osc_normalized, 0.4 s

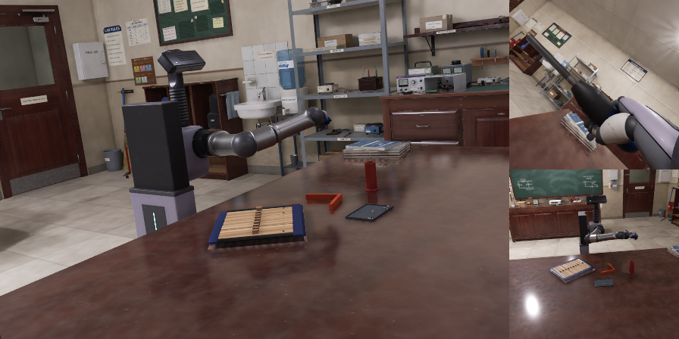R 370 -453 218, 57 31 -76, 76 15 63, 0, tips 13 46 99, 20 43 101, 4 33 101, -9 38 96. Base. Camera -1496 -1586 526, 76 61 -20, 60 -79 -11

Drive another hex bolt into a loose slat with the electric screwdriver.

[-0.041, 0.401, 0.021, 0.222, -0.162, 0.287, 1.00, -0.007, -0.007, 0.002, -0.004, -0.030, -0.015, 0.000, -0.008, -0.002, 0.000, 0.000, 0.000, 0.000, 0.000, 0.000]
